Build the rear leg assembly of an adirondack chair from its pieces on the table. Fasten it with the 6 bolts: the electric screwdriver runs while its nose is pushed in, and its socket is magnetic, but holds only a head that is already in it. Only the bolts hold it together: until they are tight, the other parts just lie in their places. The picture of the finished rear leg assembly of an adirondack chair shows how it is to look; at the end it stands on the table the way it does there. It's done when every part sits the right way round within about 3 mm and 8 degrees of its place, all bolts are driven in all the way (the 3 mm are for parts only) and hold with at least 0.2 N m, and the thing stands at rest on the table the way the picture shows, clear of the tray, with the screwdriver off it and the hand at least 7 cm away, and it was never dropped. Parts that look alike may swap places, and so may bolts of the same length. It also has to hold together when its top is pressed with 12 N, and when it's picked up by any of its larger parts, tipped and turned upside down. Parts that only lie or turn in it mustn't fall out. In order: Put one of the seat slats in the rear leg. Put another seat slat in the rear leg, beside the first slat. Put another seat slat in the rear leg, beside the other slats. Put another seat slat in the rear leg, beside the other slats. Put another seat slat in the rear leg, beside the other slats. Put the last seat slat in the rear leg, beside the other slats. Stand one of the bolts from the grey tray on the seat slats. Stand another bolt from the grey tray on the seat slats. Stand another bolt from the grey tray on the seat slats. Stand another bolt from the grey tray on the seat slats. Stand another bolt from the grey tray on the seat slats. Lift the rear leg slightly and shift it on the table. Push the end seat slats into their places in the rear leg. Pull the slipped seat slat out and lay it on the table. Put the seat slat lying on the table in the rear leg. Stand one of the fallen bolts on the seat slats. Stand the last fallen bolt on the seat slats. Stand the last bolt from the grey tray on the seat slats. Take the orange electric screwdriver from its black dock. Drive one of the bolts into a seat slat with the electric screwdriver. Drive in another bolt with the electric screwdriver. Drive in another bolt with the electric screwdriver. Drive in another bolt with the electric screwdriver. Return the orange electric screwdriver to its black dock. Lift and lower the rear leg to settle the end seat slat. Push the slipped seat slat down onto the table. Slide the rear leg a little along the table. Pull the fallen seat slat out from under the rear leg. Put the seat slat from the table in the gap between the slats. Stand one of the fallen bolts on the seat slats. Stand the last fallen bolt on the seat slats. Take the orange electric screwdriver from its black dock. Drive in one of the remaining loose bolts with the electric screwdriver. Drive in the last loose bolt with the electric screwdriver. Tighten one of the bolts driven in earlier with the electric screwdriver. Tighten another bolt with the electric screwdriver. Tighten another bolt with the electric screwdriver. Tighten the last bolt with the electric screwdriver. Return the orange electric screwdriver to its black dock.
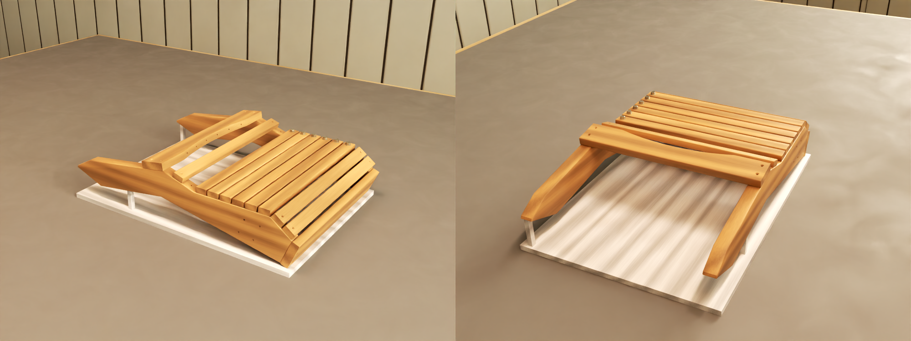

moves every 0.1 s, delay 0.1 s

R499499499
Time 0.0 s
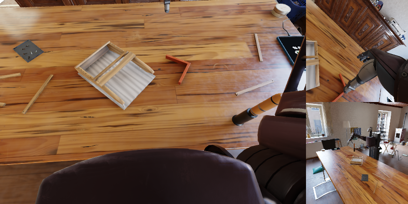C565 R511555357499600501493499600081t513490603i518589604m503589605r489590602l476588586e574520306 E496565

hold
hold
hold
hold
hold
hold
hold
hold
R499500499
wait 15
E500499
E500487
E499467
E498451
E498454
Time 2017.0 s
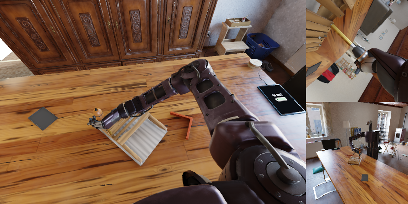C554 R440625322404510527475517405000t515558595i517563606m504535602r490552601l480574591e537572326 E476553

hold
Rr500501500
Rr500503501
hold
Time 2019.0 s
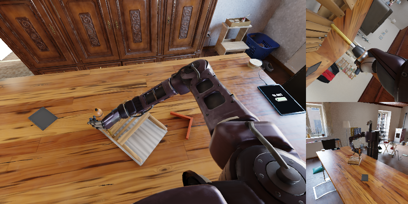C554 R440626322404510527475517405000t516559594i518563605m504534601r489551601l477571592e537572326 E476553

Rt502519485l507501499
Rr500499499l504501499
Rr500498499
Rt503519484i499491499
Rr500497500
Rm500497498r500498500
Rr499500500
Rr499505501
hold
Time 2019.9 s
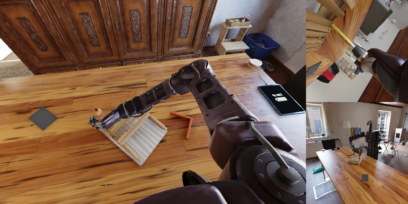C554 R440626322404510527475517405000t515559594i517563605m504535601r490549601l480572592e537572326 E476553

Rt504520483i501490499m500495497r500501500l497498501
Rr500496499
Rt503519485i500490499m500496499l502499500
Rm500497499l505501499
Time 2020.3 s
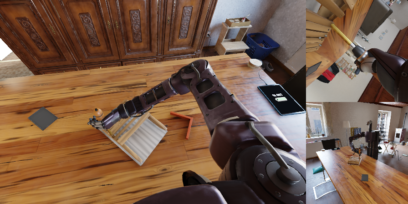C554 R440626322404510527475517405000t516559594i518563605m504534600r490551601l478571592e537572326 E476553

Rt502519484r500503501l506502499
Rm500496498r500505502l503501499
Rr500504501l502501500
Rt503519484r500501500
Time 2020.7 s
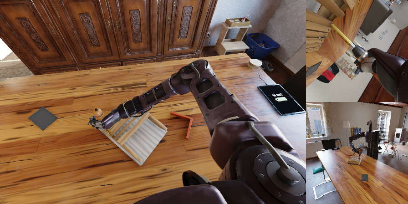C554 R440626322404510527475517405000t515559595i518563606m504535601r490551601l481572592e537572326 E476553

Rr500498499
Rr500497499l503501500
hold
Ri500491499r499500500l503501499
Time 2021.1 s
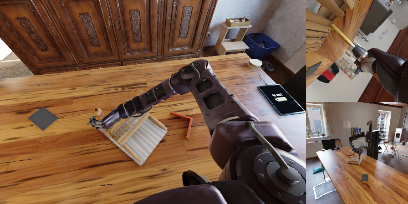C554 R440626322404510527475517405000t515559594i518563606m504535602r490551601l480574592e537572326 E476553

Rr499502501l503502499
Rt503519485
hold
hold
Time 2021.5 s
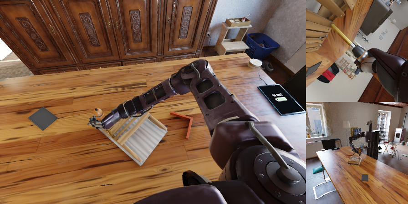C554 R440626322404510527475517405000t515559594i518563606m504535602r490551601l480574591e537572326 E476553

Rt503519484
Rm500497498
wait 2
Rm500497499
Rt502518485
hold
Rm500496498l504502499
hold
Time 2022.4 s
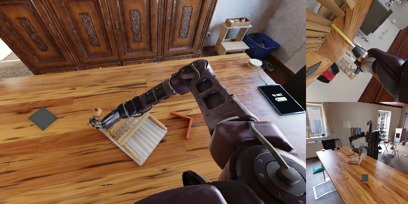C554 R440626322404510527475517405000t515559594i518563606m504535602r490552602l480574591e537572326 E476553

R500500499
R500499499l504502499
R500497499l504500499
R500497499
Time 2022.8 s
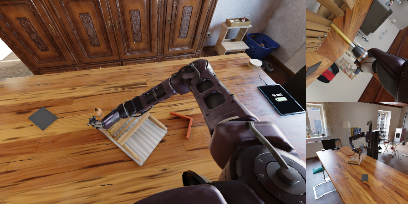C554 R440625322404510527475517405000t515559594i518563606m504535602r490552602l480575591e537571326 E476553

R500496499t502518486
R500495499t504520484i500490499m500494496l497497501
Rt504520483
R500497498
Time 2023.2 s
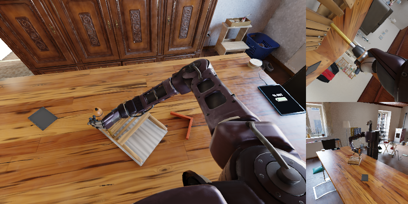C554 R441624322404509527475517405000t516559595i518563606m504535602r490552602l480574591e538571326 E476553

R499498499t503519484m500497499l505500499
Rl506501499
hold
Rt503520483m500495496l497498501
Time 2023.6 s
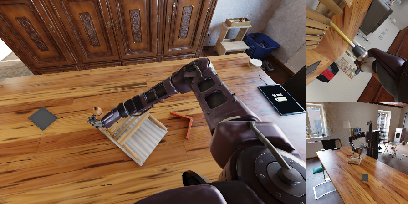C554 R441624322404510527475517405000t516559594i518563606m504535601r490552602l480572592e538571326 E476553

Rm500494496l497498501
Ri499489498
Rt502518485m500498500r500501500l506501499
hold
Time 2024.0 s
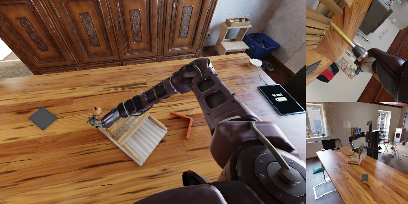C554 R441624322404510527475517405000t516559594i518563606m504534600r490551602l477571592e538571326 E476553

Ri499490499m500497499
Rt504520483m500494496r500498499l497499501
Ri500490499
Rt503518485m500496498l502501500
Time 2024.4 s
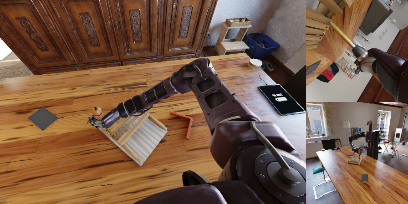C554 R441624322404510527475517405000t516559594i517563606m504535601r490552601l480572592e538571326 E476553

Rt502518485m500497499l506502499
R499498498
R499497499l504502499
R496496504
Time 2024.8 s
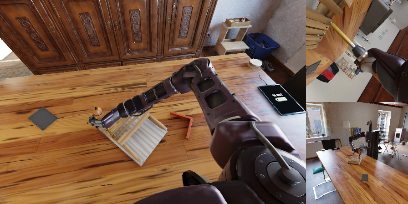C554 R441624322404510527475517405000t516559594i518563606m504535601r490550601l481573592e538571326 E476553

R493497510
R489497514
R487497516
R489498513501500499500r500499500
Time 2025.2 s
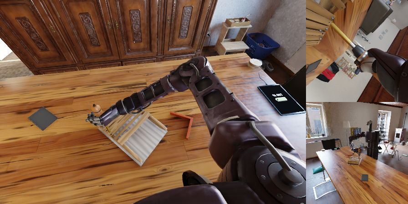C554 R438623325404510527475517405000t516559594i518563606m504535602r490550601l480574592e535569326 E476553

R492500510
R495501506
Rr499500500
R499500500r499501500
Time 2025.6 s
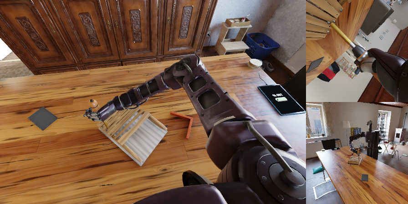C554 R435623330404510527475518405000t516559594i518563606m504535602r490550601l480574592e530569326 E476553

Rt503519483m500495496l497498501
hold
Rt503519484m500495497r500498500
Rt502517486i499489498m500498500l506501499
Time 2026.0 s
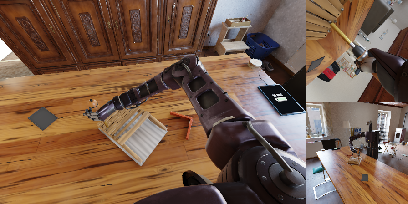C554 R435623330404510527475518405000t516560594i518563606m504534600r489551601l477573592e530569326 E476553

Rr500499500
Rr500504501l506502499
Rt503519484i500490499m500495497l497499501
Rt502518486i500491499m500496498r500503501l502501500
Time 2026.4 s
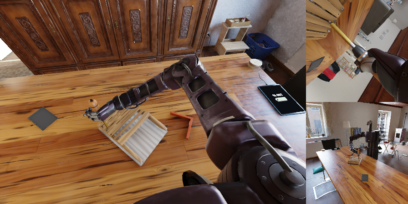C554 R435623330404510527475518405000t516559594i517563605m504535602r490551601l480574591e530569326 E476553

Rr500498499l503501500
Ri500490498r500496499l505501499
Rt502519485l503501499
hold
Ri499491499r500501501
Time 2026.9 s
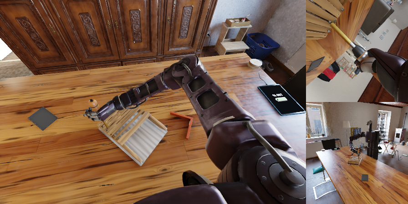C554 R435623330404510527475518405000t516559595i518562605m504535602r490550601l480574592e530569326 E476553

Rt504520483i500491499m500494496r499503501l497498501
Rr499504501
Ri500490499
Rt502518485m500497499r500499500l506501499
Rt501518485r501497499
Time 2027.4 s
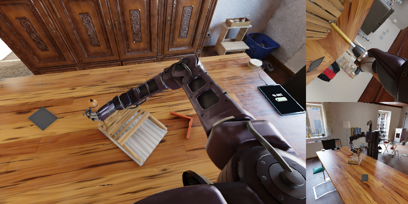C554 R435623330404510527475518405000t516559594i518563605m504534601r489553602l477572592e530569326 E476553

hold
Rr500499500l503501499
Rl503502499
hold
Rt503519483m500494496r499501500l496498501
Rt502518485m500496497l502500500
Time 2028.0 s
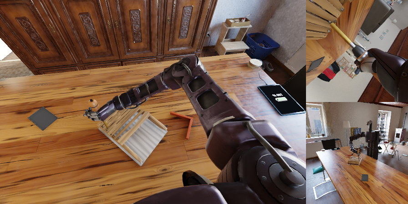C554 R435623330404510527475518405000t516559594i518563605m504535602r490551602l480574591e530569326 E476553

Rm500496498l503500500
Rt502517486m500497499r500499500l506501499
Rl504501499
hold
Rr500502500
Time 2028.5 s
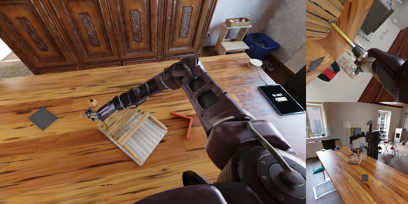C554 R435623330404510527475518405000t516559594i518563605m504535602r490551602l480574592e530569326 E476553

hold
Rl504502499
Rr500498499
Rr500496499
hold
Rt501517487
Rt503519484m500494496r499501501l497498501
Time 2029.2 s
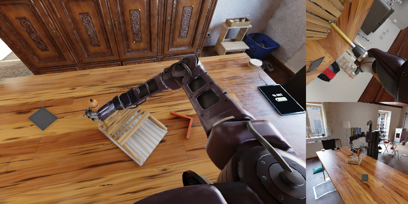C554 R435623330404510527475518405000t516559594i518563605m504535602r490549601l480575591e530569326 E476553

Rr499503501
Rr499504501
Rt502518486m500497499l506500499
Rr500499500l507501499
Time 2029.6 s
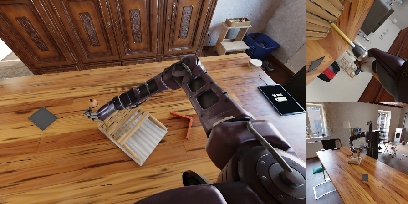C554 R435623330404510527475518405000t516559594i518563606m504534600r489552602l477573592e530569326 E476553

Rt501518486r500497499l507501499
Rt503520483m500495496l497498501
Rt502519485m500496498r500501500l503501500
Rr500501500
Rm500498499l505502499
Rr500499500
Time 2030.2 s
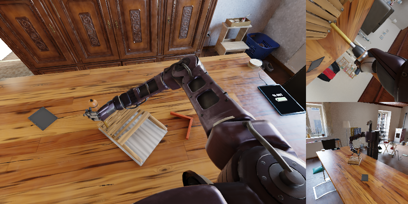C554 R435623330404510527475518405000t515559595i518563606m504535601r490551601l480574592e530569326 E476553

Rm500497498r500498500
hold
Rm500497499r499500500
Rr499503501
hold
Ri499491499r500501500
Rt504520482i500490498m500494496l497498501
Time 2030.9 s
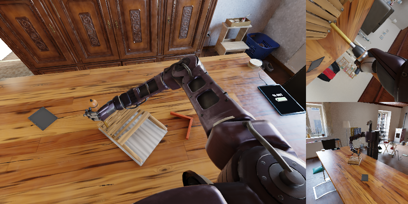C554 R435623330404510527475518405000t515559595i518563606m504535602r490552602l480575591e530569326 E476553

Rr500498499
Rt502519485i500490499m500496498r500497499l503500500
Rt501517486i499490499m500497499l506501499
Rr500499500l507501499
Rt502518485r500502501l504501499
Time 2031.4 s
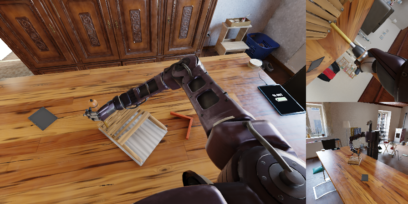C554 R435623330404510527475518405000t516559595i518563605m504535601r490550601l480574592e530569326 E476553

hold
Rr499503501l503502499
hold
Rr499501500
Rt502518486r500499499
Rt503519484m500495497r500498499l497499501
Rr500497499
R499499498t502518485m500496498r500497499l503499500
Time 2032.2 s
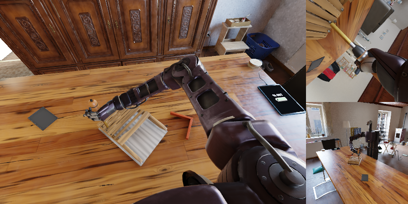C554 R435623330404510527475518405000t516559595i517563605m504535601r490551601l479576591e530569326 E476553

R498500497499500500500r500498500l506500499
R498501496m500497499r500501501l506500499
R499502497r500503501l503501499
R499502498m500496498r499505501l503502499
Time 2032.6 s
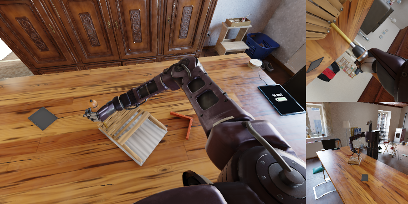C554 R434623330404510527475517405000t515559594i517563605m504535602r490549601l480574592e529569326 E476553

R500502499t502517486
Rr500499500
R499501499r500495499l503502499
R499501498
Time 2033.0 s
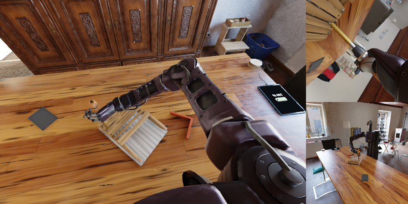C554 R434624330404510527475517405000t516559594i517563605m504535602r490552602l480575591e529570326 E476553

R499501498r500499500
R500501498t503519484m500494496r499504501l497499501
R500501499
R500502499t502517486m500496498l503501499
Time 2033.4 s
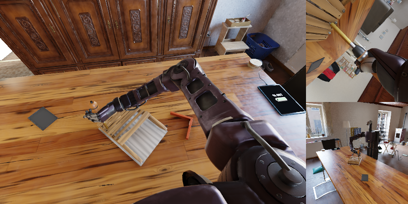C554 R434625330404510527475517405000t516559594i517563605m504534601r490551602l479576591e529571326 E476553

R499502499m500497499r500498499l506500499
R499503498r501497499
Rl504501499
R500503499m500496497
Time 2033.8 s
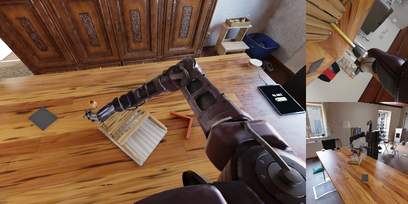C554 R434625330404510527475517405000t515559594i517563605m504535602r490550601l480574592e528571326 E476553

R500504499r499501500
Rm500496498
Rm500497499
Rr500499500l503502499
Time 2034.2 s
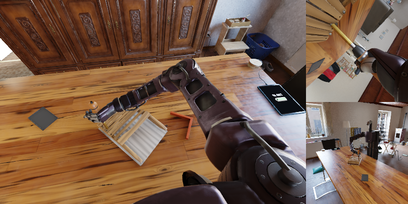C554 R434626330404510527475517405000t515559594i517563605m504534601r490551601l480574591e528571326 E476553

Rt502517487r500498500
Rl503503499
R500501499r499500500
R500500499501500501500t502518486r499503501l503503499
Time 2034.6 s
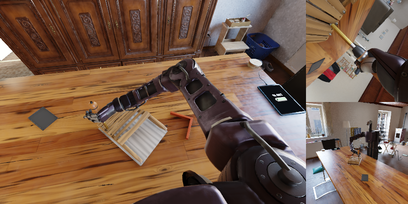C554 R434626330404510527475517405000t515559595i517562605m504535601r490550601l480576591e528571326 E476553

R500499500i500491499l504500500
R500498500r500501500l504503499
R500497499r500499500
R500495499t504520483i500490498m500495496l497499501
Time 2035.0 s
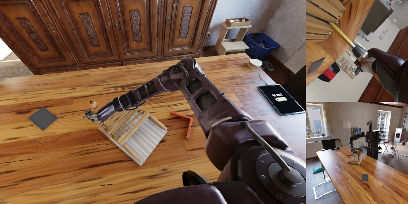C554 R434625330404510527475517405000t515559595i517563606m504535601r490552601l480578590e528570326 E476553

R499493498t502518485i500491499m500496498r500499500l503500500
R499492498r500501500
R500492498t502518486m500498499r500502500
R500493499i500490498m500497498
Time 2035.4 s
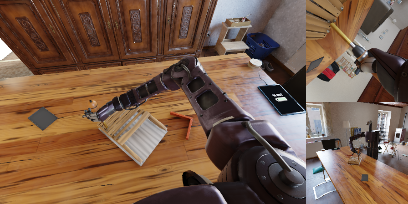C554 R434623330404509527475517405000t515559594i517563606m504535601r490551601l480577591e529569326 E476553

R500493499r500499500
R500494499r500497499
R500495499i500491499
R499497498r499501500
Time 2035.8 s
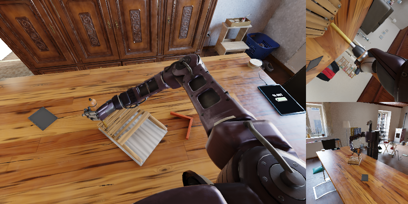C554 R434621330404509527475517405000t515559595i518562605m504535601r490550601l480576591e530568326 E476553

Rm500497499l502502499
hold
Rr500499500
hold
R500499499
Rr500501500
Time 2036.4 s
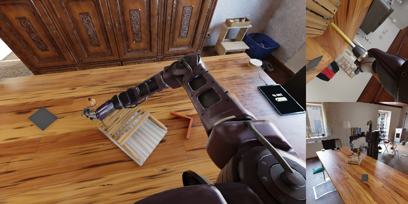C554 R434620330404509527475517405000t515559595i518563605m504535602r490550601l480577591e530567326 E476553

hold
Rl503502499
Rr500498500
Rr500497499
Rl503502499
Rr499501500l503502499
Rt504520483m500494496l497499501
hold
Rr500499500
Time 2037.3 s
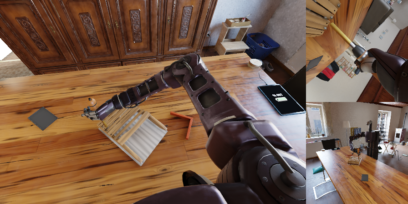C554 R434620330404509527475517405000t516559595i518563605m504534601r490551601l478578590e530567326 E476553

Rt502518485m500497499l506500499
Ri499490499m500498500r500499500l507500499
Rr500501501l506501499
Rt503519484m500495497r500502501l497495502
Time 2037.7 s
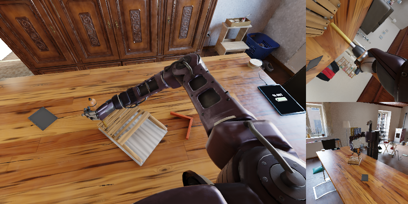C554 R434620330404509527475517405000t516559594i518563605m504535602r490550601l480577591e530567326 E476553

Rr500502501l497499501
Rr500503500
Rt502518486m500497499r500502500l505501499
Rr500499500l507500499
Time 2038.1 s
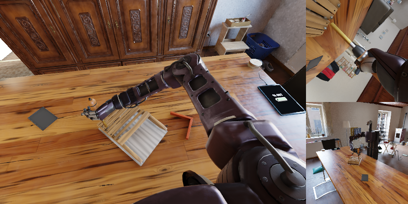C554 R434620330404509527475517405000t516559594i517563606m504534601r490553602l477576591e530567326 E476553

Rr500495499l506500499
Rm500496498l503500500
Rt502519485r499500500
Rr499504501
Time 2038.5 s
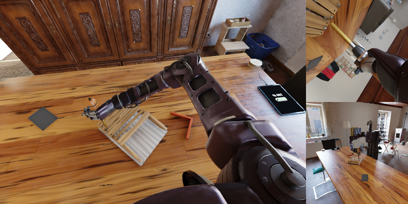C554 R434620330404509527475517405000t515559595i517563606m504535602r490549601l480576591e530567326 E476553

Rl503502499
hold
Rr500499500
Rr500497499l503502499
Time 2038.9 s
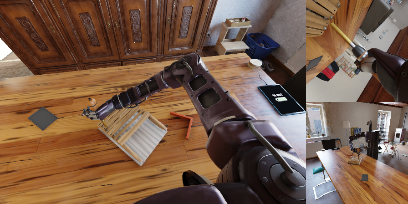C554 R434620330404509527475517405000t515559595i517563606m504535602r490553602l480577591e530567326 E476553

hold
Rr500499500l503502499
Rt504520483m500494496l497499501
Rr500501500
Rt503519485m500496498r500501500l502501500
R499501499t502518485m500497499l506500499
R499503499r500499500
